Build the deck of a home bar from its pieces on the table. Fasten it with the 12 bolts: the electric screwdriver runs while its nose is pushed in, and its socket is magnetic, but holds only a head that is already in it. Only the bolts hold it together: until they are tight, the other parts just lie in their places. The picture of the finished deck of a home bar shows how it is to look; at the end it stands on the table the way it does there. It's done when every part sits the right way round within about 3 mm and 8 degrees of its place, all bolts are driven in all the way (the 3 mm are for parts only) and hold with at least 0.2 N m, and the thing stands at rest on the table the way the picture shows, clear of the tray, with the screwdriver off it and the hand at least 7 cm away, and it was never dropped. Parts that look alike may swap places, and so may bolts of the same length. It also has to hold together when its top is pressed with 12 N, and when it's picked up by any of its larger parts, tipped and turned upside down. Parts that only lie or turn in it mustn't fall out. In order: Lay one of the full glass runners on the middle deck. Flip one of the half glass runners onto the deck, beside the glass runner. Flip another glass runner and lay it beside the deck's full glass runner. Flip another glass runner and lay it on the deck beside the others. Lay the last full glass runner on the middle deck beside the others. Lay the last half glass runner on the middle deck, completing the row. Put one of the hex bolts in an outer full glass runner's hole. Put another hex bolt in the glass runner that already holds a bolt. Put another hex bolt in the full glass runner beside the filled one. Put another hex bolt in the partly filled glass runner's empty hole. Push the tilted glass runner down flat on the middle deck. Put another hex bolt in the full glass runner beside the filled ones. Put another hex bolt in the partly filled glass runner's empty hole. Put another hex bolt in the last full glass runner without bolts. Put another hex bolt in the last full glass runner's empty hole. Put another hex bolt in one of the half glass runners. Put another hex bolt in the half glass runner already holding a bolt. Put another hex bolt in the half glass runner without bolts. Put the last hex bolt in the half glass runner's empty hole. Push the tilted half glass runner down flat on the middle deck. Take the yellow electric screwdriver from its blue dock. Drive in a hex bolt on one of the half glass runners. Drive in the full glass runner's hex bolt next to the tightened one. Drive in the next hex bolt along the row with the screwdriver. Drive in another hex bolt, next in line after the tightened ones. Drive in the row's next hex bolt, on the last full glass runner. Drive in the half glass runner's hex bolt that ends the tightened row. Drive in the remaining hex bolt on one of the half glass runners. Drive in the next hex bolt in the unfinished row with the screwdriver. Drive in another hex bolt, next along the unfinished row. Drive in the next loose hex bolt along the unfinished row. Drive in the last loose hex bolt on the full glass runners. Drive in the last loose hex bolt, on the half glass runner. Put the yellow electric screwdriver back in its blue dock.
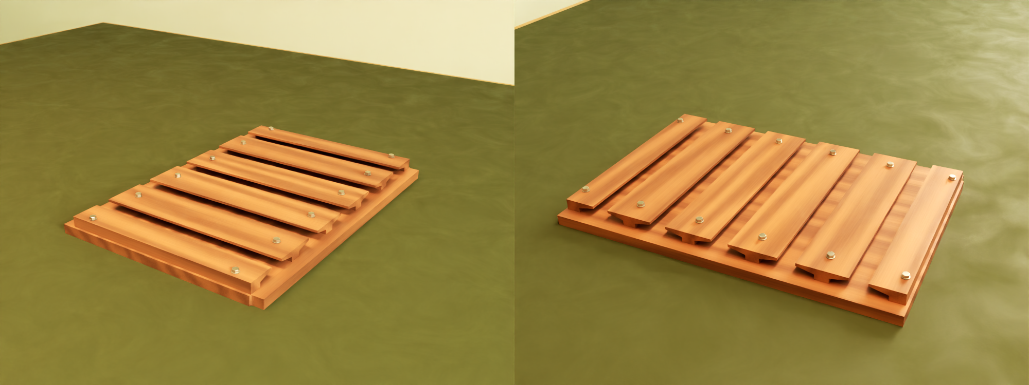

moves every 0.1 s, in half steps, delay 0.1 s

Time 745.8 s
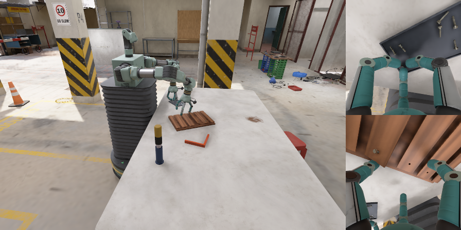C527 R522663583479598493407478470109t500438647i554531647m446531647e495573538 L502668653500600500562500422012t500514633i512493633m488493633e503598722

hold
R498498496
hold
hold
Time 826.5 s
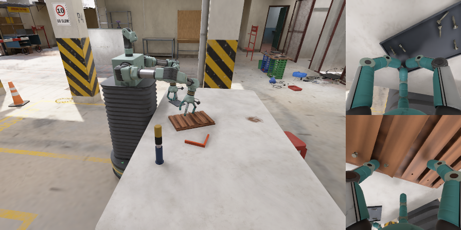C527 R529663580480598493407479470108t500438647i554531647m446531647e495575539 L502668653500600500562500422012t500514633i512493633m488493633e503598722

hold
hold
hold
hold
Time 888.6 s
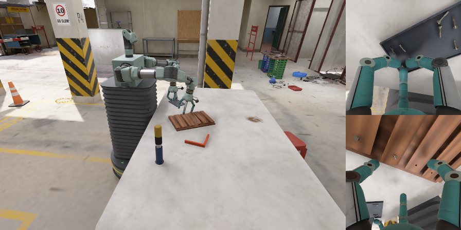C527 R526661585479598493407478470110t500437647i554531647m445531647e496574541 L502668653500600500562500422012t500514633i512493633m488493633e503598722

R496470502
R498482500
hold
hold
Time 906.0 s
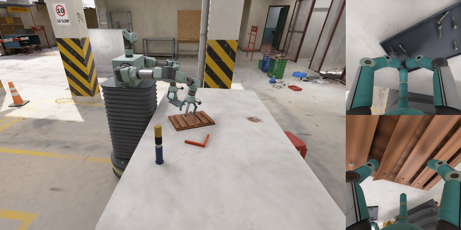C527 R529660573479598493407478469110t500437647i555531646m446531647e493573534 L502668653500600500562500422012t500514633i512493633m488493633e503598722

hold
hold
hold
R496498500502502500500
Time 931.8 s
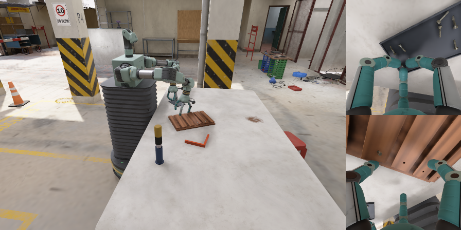C527 R519663582479598493407478470110t500437647i555531646m446531647e494574535 L502668653500600500562500422012t500514633i512493633m488493633e503598722

R498498498
hold
hold
hold
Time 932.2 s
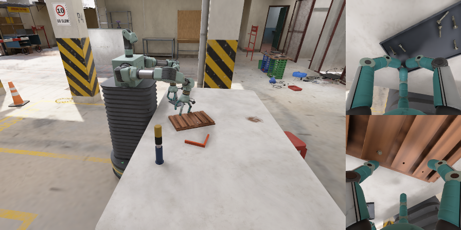C527 R519663581479598493407478470110t500437647i555531646m446531647e494574534 L502668653500600500562500422012t500514633i512493633m488493633e503598722

hold
hold
hold
hold
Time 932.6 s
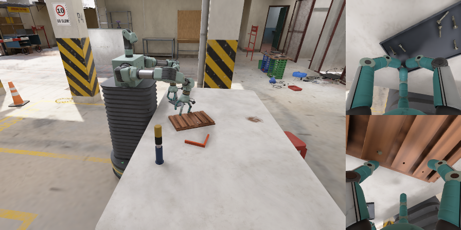C527 R519663581479598493407478470110t500437647i555531646m446531647e494574535 L502668653500600500562500422012t500514633i512493633m488493633e503598722

hold
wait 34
R496496500
R496496502
R496498504
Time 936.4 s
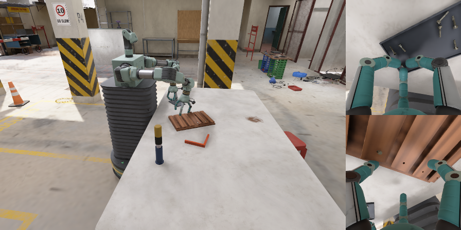C527 R519663581479598493407478470110t500437647i555531646m446531647e494574535 L502668653500600500562500422012t500514633i512493633m488493633e503598722

R496498506
R496498506
R496494506
R496488504
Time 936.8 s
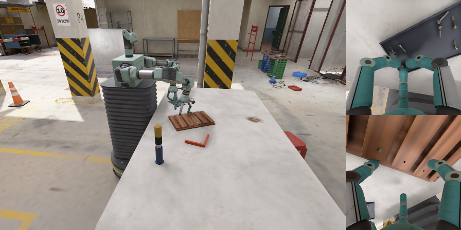C527 R519663582479598493407478470110t500437647i555531646m446531647e494574535 L502668653500600500562500422012t500514633i512493633m488493633e503598722

R496482504
R496478502
R498472498
R498466494
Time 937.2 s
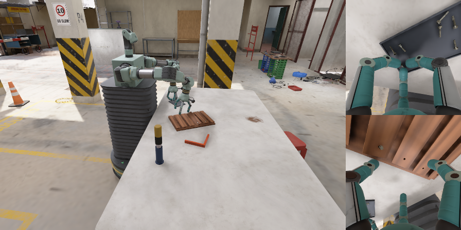C527 R518661583479598493407478470110t500437647i555531646m446531647e494573535 L502668653500600500562500422012t500514633i512493633m488493633e503598722

R500462488
R503462480
R507470464
R514480446
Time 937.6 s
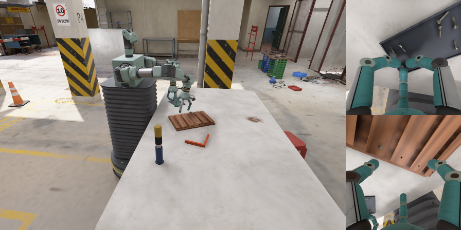C527 R519656581479598493407478470110t500437647i555531646m446531647e493570534 L502668653500600500562500422012t500514633i512493633m488493633e503598722

R521490429
R523494419
R525496413
R523498413
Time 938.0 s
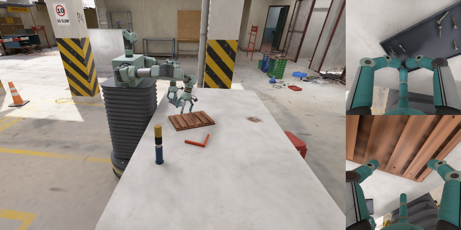C527 R522654571479598493407478470110t500437647i555531646m446531647e490568529 L502668653500600500562500422012t500514633i512493633m488493633e503598722

R521498419
R519498429
R514496446
hold
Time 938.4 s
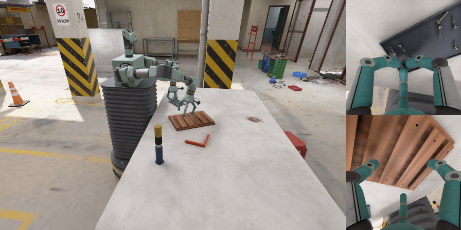C527 R526654559479598493407478470110t500437647i555531646m446531647e487568523 L502668653500600500562500422012t500514633i512493633m488493633e503598722

hold
hold
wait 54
R498500498
R498504494
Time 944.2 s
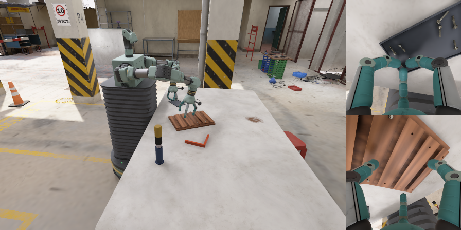C527 R527654556479598493407478470110t500437647i555531646m446531647e486568522 L502668653500600500562500422012t500514633i512493633m488493633e503598722

R500510490
R500516488
R500518488
R500518488
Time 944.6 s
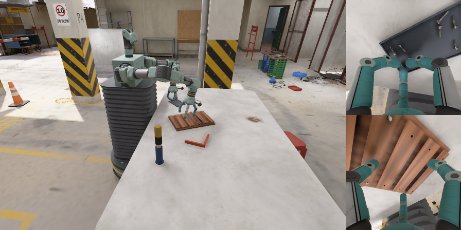C527 R527656555479598493407478470110t500437647i555531646m446531647e486569522 L502668653500600500562500422012t500514633i512493633m488493633e503598722

R500514492
R498512494
R498508498
hold
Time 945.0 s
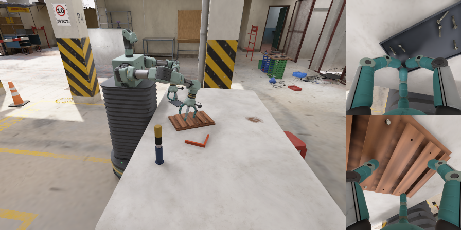C527 R527659553479598493407478470110t500437647i555531646m446531647e486571522 L502668653500600500562500422012t500514633i512493633m488493633e503598722

R498502500
hold
hold
hold
hold
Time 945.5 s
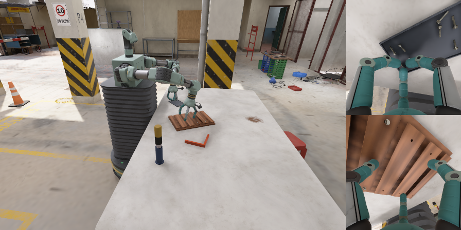C527 R527659553479598493407478470110t500437647i555531646m446531647e486571521 L502668653500600500562500422012t500514633i512493633m488493633e503598722

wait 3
R498498502
R500500502502498500500
R500502502
R500504500
R498504500500500500500
R498504500
hold
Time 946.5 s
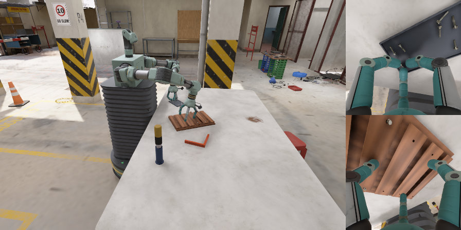C527 R528660554479598494407478469110t500437647i555531646m446531647e487572522 L502668653500600500562500422012t500514633i512493633m488493633e503598722

R498502500
R500502500
R500504500
hold
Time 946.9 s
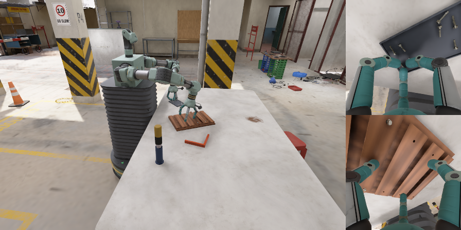C527 R528661554479598494407478469109t500437647i555531646m446531647e487572522 L502668653500600500562500422012t500514633i512493633m488493633e503598722

R500504500
hold
R500504500
R500504500
